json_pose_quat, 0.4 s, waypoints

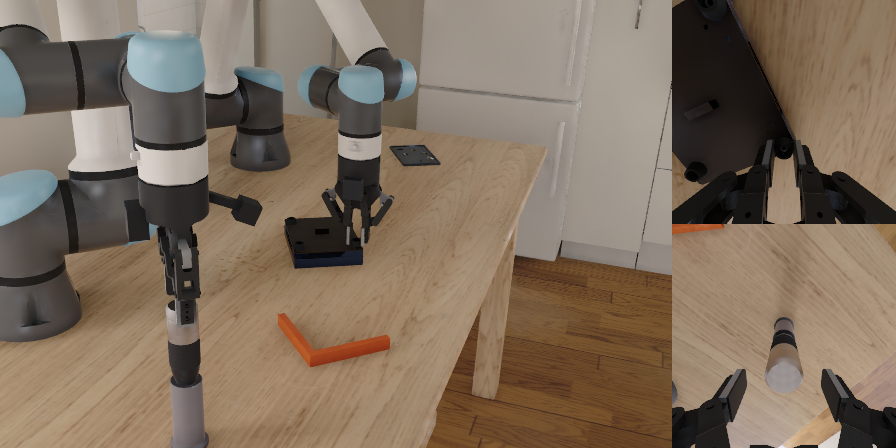R 443 -597 208, 0 0 -100, 64 -77 0, 72. L 466 -26 63, 0 1 -100, 99 12 0, 19. Camera 890 -1310 658, -31 86 -39, 94 35 2
{"right": {"position": [0.443, -0.597, 0.208], "rotation": [0.000, 0.940, 0.341, -0.001], "gripper": 0.072}, "left": {"position": [0.466, -0.026, 0.063], "rotation": [0.002, -0.665, -0.747, -0.004], "gripper": 0.019}}

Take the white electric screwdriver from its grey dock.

{"right": {"position": [0.443, -0.597, 0.167], "rotation": [0.001, 0.940, 0.341, 0.000]}, "left": {"position": [0.466, -0.026, 0.062], "rotation": [0.002, -0.665, -0.747, -0.006], "gripper": 0.000}}
